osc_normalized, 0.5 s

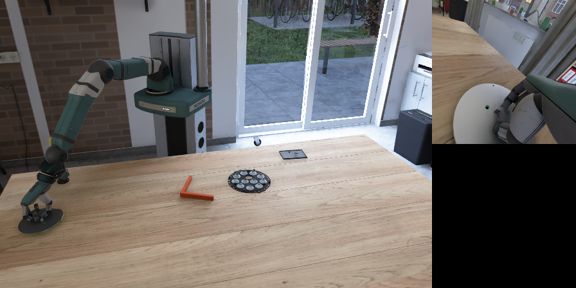R 796 -6 7, 14 25 -96, 92 -38 3, 0, tips 18 35 106, 19 54 107, 7 45 64. Base. Camera 1394 1016 803, -79 -42 -45, -46 89 -1

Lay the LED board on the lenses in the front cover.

[0.003, -0.001, 0.132, -0.005, 0.001, -0.004, 1.00, -0.002, 0.007, 0.004, 0.000, 0.000, 0.000, 0.000, 0.000, 0.000, 0.000, 0.000, 0.000]
